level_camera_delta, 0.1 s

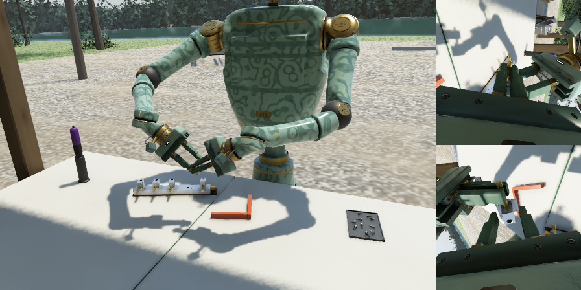R -90 425 969, 72 66 -19, -66 74 7, 37. L -89 423 927, -83 50 24, -35 -82 46, 7. Base. Camera 618, -1 35 94, 100 4 0

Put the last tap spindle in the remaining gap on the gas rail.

R506505498500500500500 L500500500500500500493
